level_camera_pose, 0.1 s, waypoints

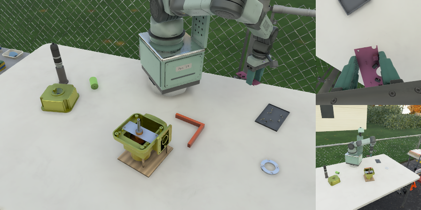R 425 713 1017, 0 100 0, -86 0 -52, 41. Camera 810, 0 65 76, 100 0 0
R606678504500600500414500448041

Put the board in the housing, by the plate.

R604666502500600500407500464037
